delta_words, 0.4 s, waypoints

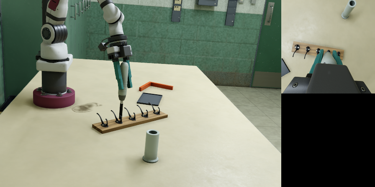R -28 337 1128, 24 94 -25, -72 0 -70, 30. Camera 1252, 2 31 95, 100 -8 0

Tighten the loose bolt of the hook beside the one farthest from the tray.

R right 1 down 4 close 30
